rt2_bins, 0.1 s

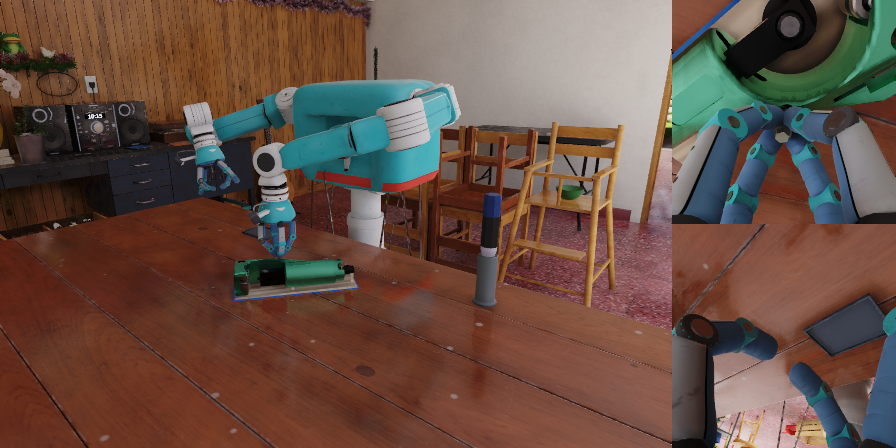R 413 -209 919, -1 29 -96, -100 -1 1, 16, tips 0 -15 111, 92 0 112, 0 15 111, -97 0 108. L 491 129 836, 0 0 -100, 89 -46 0, 2, tips 0 8 122, 9 0 123, 0 -7 123, -6 0 123. Base. Camera 1146 902 1216, -71 -64 -30, -67 75 -2

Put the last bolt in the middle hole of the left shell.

0 128 128 128 128 128 128 223 128 128 128 128 128 128 128 128 128 128 128 128 128 128 127 128 128 128 255 128 128 128 128 128 128 128 128 128 128 128 128 128 128 128
